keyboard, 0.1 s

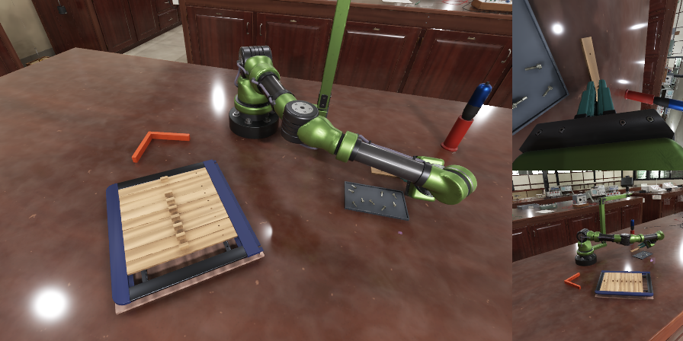R 408 471 532, 19 59 78, 14 -81 57, 8. Camera 508, 2 66 75, 100 -2 0

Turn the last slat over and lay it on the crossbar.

> d1 r8 k1 e2
